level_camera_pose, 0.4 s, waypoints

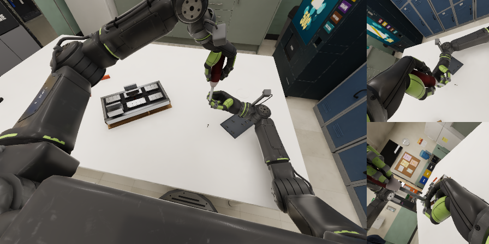R 96 407 371, -91 -17 -37, -38 1 92, 0, tips 18 40 105, 19 53 107, 6 45 63, -10 43 56, -22 42 51. L 105 285 372, -4 100 0, -93 -4 -37, 27, tips 15 -23 124, 23 -64 125, 6 -66 124, -10 -43 57, -22 -42 51. Base. Head 12 56. Camera 560, 0 83 56, 100 0 0
R524602343409483463462501592000t500500500i500500500m500500500r500500500l500500500 L526571343496600500407496463027t500500500i500500500m500500500r500500500l500500500 B500500500 E500500

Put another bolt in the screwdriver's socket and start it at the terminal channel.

R524601342409483463462501592000t501504498i501497498 L526571343496600500407496463012t502486496i499508497m500507497 B500499500 E503500
